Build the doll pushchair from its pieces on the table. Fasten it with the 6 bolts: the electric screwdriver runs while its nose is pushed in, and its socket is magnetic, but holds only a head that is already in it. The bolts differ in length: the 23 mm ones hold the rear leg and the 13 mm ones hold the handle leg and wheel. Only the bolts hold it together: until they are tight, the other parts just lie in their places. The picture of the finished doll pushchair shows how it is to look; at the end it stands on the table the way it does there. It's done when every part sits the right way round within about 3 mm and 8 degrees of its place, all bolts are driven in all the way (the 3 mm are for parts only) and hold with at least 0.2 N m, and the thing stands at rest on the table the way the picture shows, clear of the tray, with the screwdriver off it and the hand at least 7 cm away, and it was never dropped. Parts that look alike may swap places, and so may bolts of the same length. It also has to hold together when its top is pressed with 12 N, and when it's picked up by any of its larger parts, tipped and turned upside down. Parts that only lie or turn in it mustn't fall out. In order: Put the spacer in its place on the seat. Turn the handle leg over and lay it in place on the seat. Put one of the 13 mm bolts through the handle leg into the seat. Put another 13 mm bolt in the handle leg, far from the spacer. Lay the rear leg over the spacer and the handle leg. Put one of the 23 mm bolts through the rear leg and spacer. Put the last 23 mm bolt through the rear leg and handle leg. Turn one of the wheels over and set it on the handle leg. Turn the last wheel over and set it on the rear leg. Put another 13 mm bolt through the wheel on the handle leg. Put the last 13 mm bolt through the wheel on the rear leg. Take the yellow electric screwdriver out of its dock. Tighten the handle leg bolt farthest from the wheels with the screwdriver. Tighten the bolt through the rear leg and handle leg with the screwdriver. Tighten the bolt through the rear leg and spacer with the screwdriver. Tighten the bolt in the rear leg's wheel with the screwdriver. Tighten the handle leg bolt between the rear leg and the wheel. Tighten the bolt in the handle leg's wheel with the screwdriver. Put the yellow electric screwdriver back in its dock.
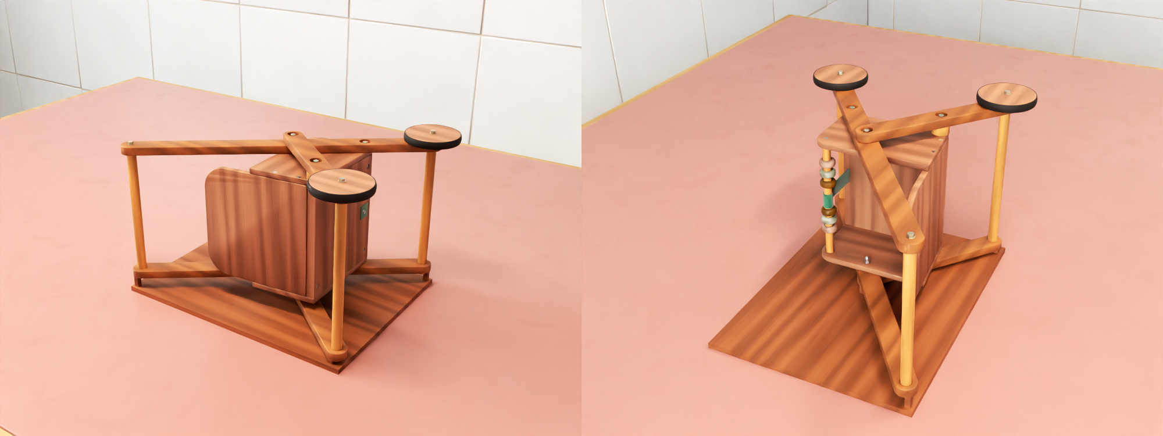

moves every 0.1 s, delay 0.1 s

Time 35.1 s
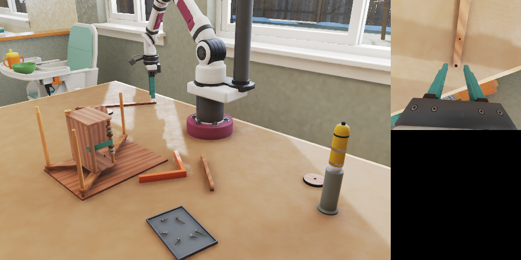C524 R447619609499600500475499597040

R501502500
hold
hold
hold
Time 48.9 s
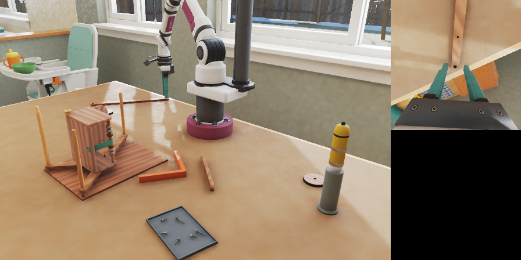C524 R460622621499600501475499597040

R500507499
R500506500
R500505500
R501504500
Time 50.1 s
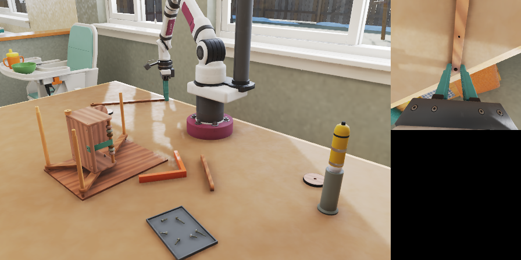C524 R460625621499600501475499597022

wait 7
R500498501
R500496501500500499500
R500490500501500498500
R499482499501500496500
R498474498501500494500
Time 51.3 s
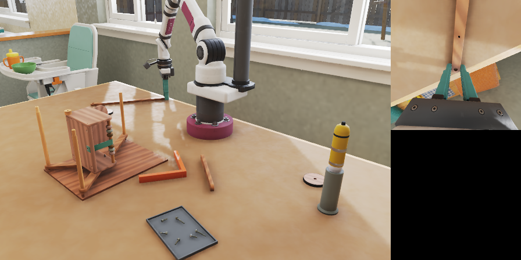C524 R460622621502600502475499597022

R498467498501500491500
R497462498502500489500
R496457498502500487500
R493455499502500486500
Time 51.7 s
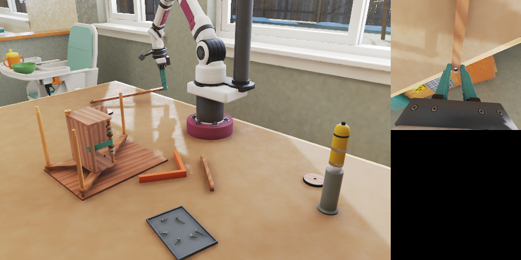C524 R459608620515599505475499597022

R490455500503500486500
R487456500503500486500
R486457499503500485500
R485458499503500485500
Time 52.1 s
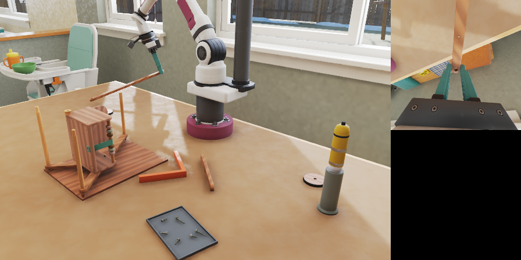C524 R454586620538592510474500597022

R484458499503499486500
R484459499504497487500
R485460500505494487500
R486461501507490487500
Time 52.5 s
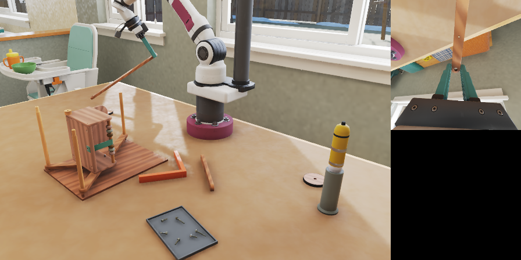C524 R449571620552584517471499596022

R485460502508487487500
R482461503510484486500
R477464503511481484500
R472469503513480484500
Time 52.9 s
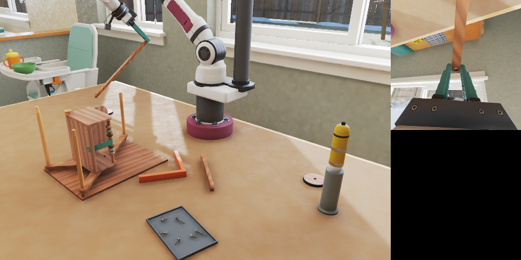C524 R442554620561569538452494587022

R468473502514479484500
R465476499514479485500
R461478495514479486500
R459480490514480488500
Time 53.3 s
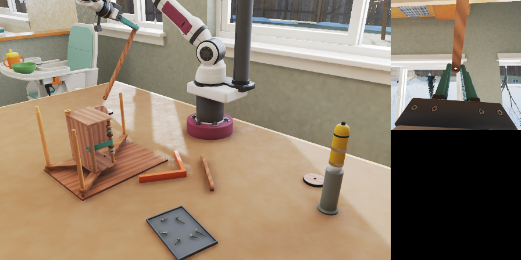C524 R428542620558545568427492568022

R458482485514481489500
R459483481514482490500
R459484479514482491500
R460485477514483492500
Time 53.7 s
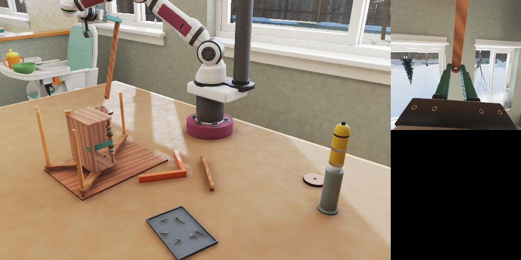C524 R411534613542520589410492544022

R461487474513484493500
R463492472513484494500
R464498470513484494500
R466504468512485495500
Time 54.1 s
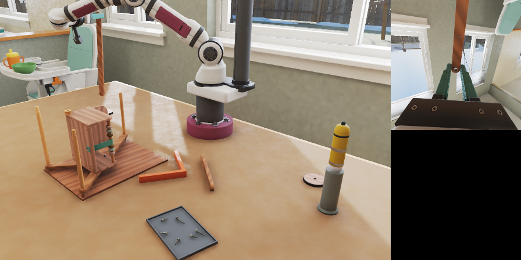C524 R394530601520499598402495520022

R468510467511486496500
R471514468510488496500
R475517470509489497500
R480519473507490498500
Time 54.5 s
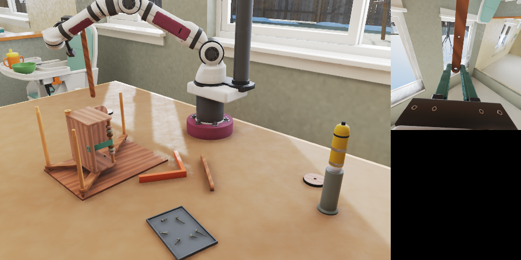C524 R381534587501482598400499501022

R485520476504493498500
R491520478499496499500
R497518478494498499500
R502516475490499499500
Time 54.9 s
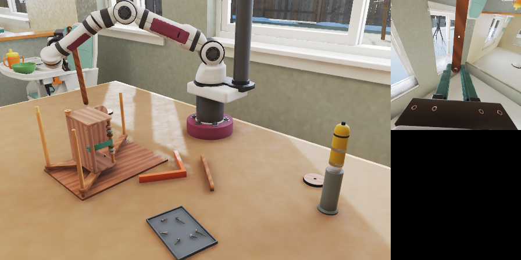C524 R376543577491479597400501491022

R504516472485500499500
R504517470482501499500
R503518468481501499500
R503522466480500499500
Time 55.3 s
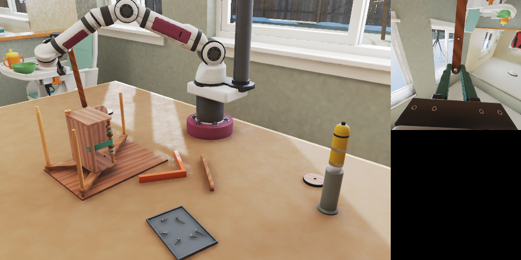C524 R377548564491499600400501491021

R503525464478500498500
R503528463478500498500
R503530462477500498500
R503531463476500498500
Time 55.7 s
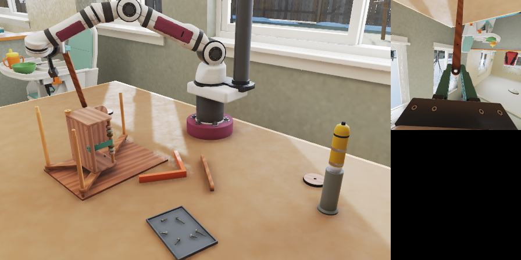C524 R379559546491532594400501490022

R503531463477500498500
R503533464477500498500
R504536465476500498500
R503537468476500498500
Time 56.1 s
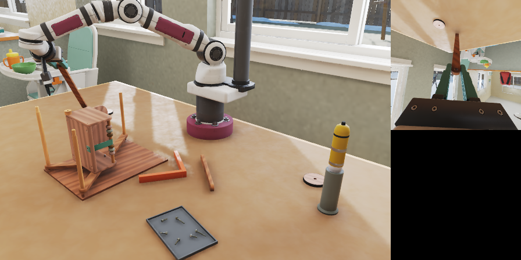C524 R380571532492557582401501490022

R502536470476500498500
R502537473476501498500
R503538476477501499500
R503538480478500499500
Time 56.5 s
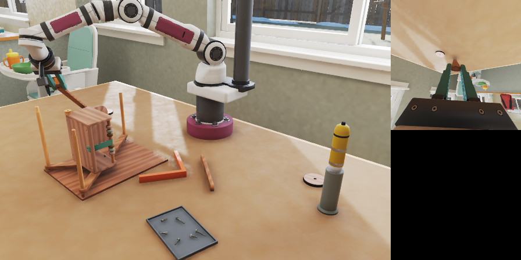C524 R381587520494580560401500490022

R502539484479500498500
R500538485480500499500
R501536485481501499500
R501531487483501499500
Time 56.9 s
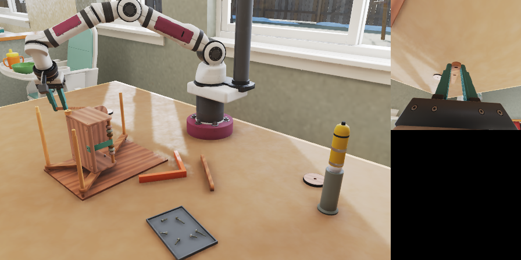C524 R382603513496593536401500490022

R500526491485500500500
R499522494488500500500
R499519496490500500500
R498518496490500500500
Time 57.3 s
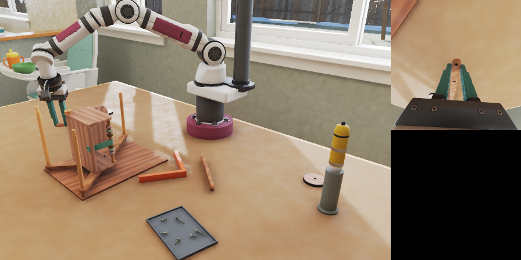C524 R382614509498598518400500490022

R498519496491500500500
R499517497492500500500
R499513498493500500500
R500510499495500500500
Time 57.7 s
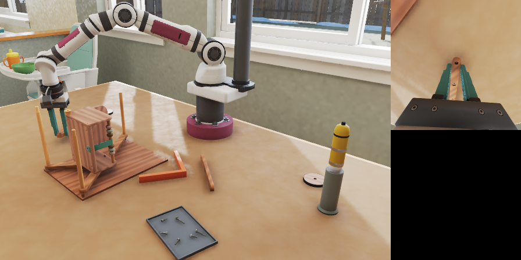C524 R382622507498600505400499491022

R500508499496500500500
R500506500497500500500
R499506500497500500500
R499505500
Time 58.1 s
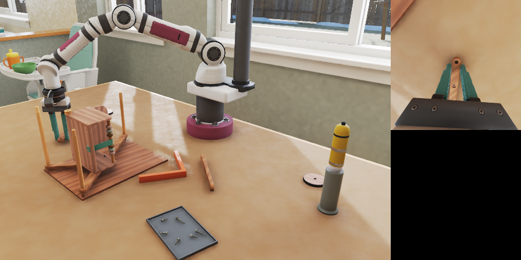C524 R382624507499600501400499490022

R499503499498500500500
R500502499
R500501500
hold
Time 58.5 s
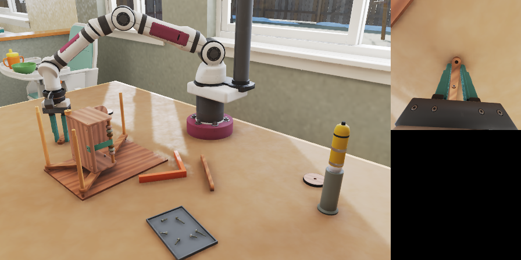C524 R381626507499600500400499491022

hold
hold
R500500500500500499519
hold
R500500500500500500500
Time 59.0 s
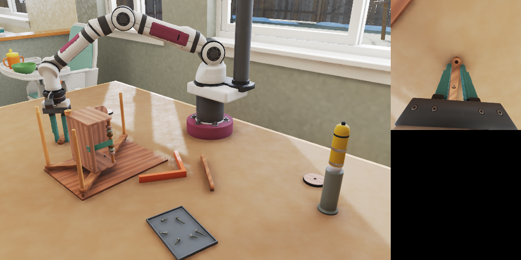C524 R382626507500600499400499491022

hold
hold
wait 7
R500499500
R500494500
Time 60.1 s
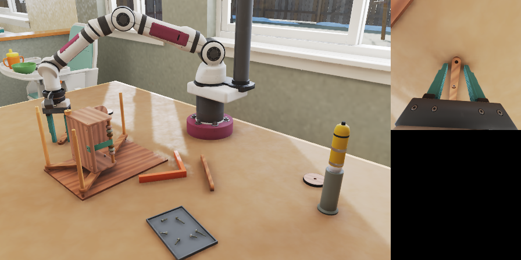C524 R381625507499600499400499491041

R500489503
R500484509
R499482514
R499488519
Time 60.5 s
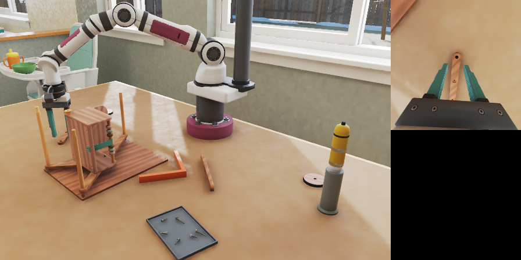C524 R381619510499600499400499491041

R499496520
R500503516
R500506511
hold
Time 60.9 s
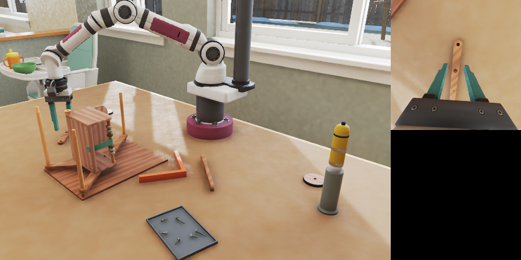C524 R381620517499600499400499491041

R500501502
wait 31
R500501499
R500503497
R500505495
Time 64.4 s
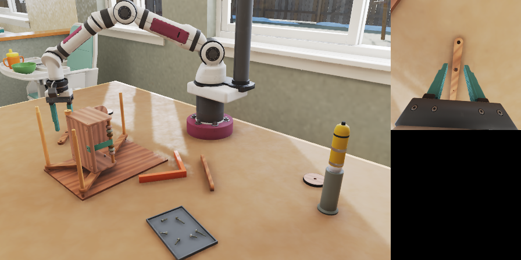C524 R381620517499600499400499491041

R500506493
R500507493
R500507495
R500506498
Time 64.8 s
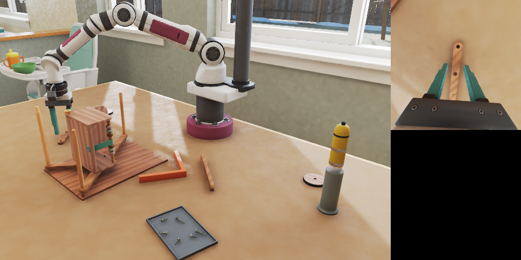C524 R381623515499600500400499491041

R499505500
R499505501
R500504501
R500503500
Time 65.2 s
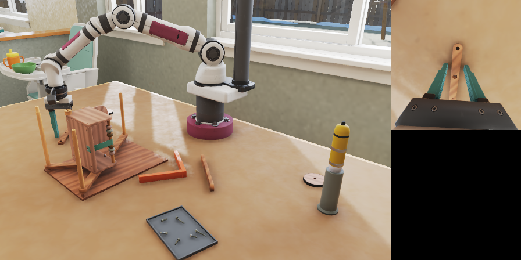C524 R381625515499600499400499491041

hold
hold
R500500500500500500460
hold
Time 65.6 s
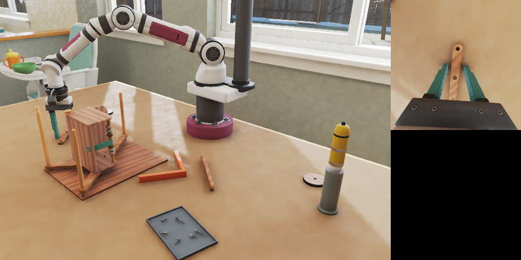C524 R381626515499600499400499491041

hold
hold
hold
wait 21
R500498500
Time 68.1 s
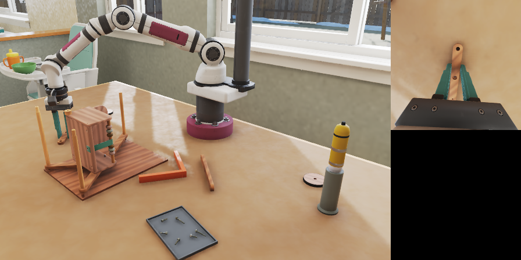C524 R381626515499600499400499491022

R500495500
R500490499
R500484498
R500477496
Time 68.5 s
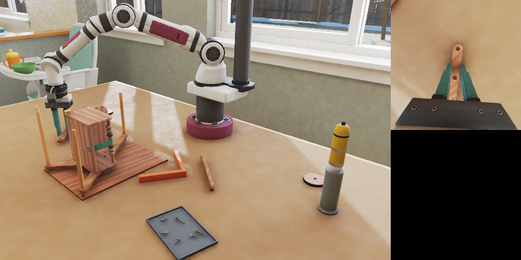C524 R381621514499600499400499491022

R501471492501501500500
R501467488
R503465482501501501500
R505464477501501501500
